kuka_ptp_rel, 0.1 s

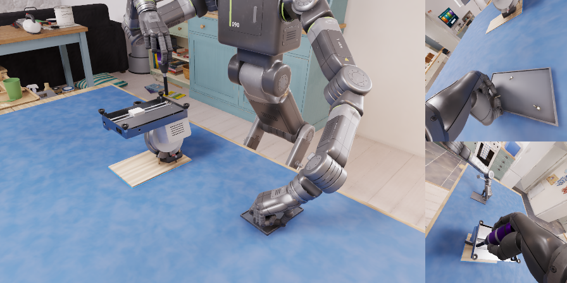R joints 66 26 -46 107 78 -88 -2, 424 -23 327, -3 3 -100, 33 94 2, 28, tips 17 27 125, 24 70 125, 6 70 125, -10 43 56, -22 42 51. L joints 39 48 -37 41 102 -68 -90, 481 457 -1, 1 -3 -100, -52 85 -3, 4, tips 18 -34 106, 18 -61 108, 6 -43 74, -10 -40 66, -21 -39 59. Torso joints 340. Base. Camera 1058 834 621, -62 -62 -49, -71 70 0

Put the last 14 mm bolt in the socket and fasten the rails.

R: GRIP(13.1)
L: PTP_REL {A1 -0.02, A2 0.02, A3 0.00, A4 0.05, A5 0.00, A6 0.01, A7 0.03}
L: GRIP(0.0)
L: SET_thumb({thumb_x 0.0, thumb_y -2.0, thumb_z -1.0})
L: SET_index({index_x 0.0, index_y 2.1, index_z -1.0})
L: SET_middle({middle_x 0.0, middle_y 0.0, middle_z -1.0})
L: SET_ring({ring_x 0.0, ring_y 0.0, ring_z -2.0})
L: SET_little({little_x 0.6, little_y 0.1, little_z -1.4})
